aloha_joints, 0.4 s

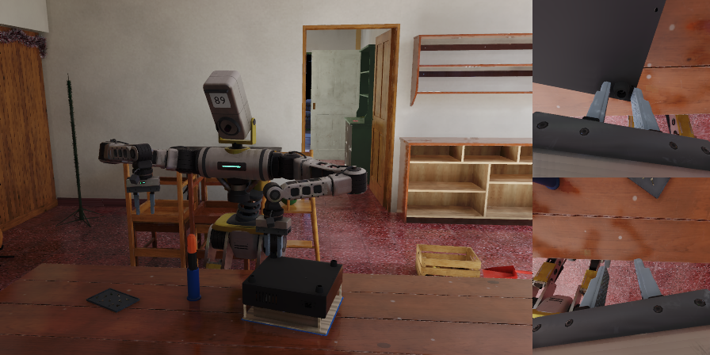R joints 109 61 -95 119 -76 96 34, 368 -236 256, 0 0 -100, 43 -90 0, 38. L joints 86 63 -93 127 -96 86 60, 345 229 136, 0 1 -100, -9 -100 -1, 31. Torso joints 387. Base. Camera 1738 593 702, -94 -26 -21, -27 96 -1
[1.493, 1.100, -1.621, 2.219, -1.673, 1.503, 1.040, 0.29, 1.899, 1.060, -1.652, 2.085, -1.329, 1.668, 0.591, 0.35, 0.387, 0.000, 0.000, 0.000]

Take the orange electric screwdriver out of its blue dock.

[1.527, 1.039, -1.546, 2.190, -1.599, 1.579, 1.085, 0.34, 1.878, 1.065, -1.666, 2.095, -1.354, 1.645, 0.591, 0.35, 0.398, 0.000, 0.000, 0.000]
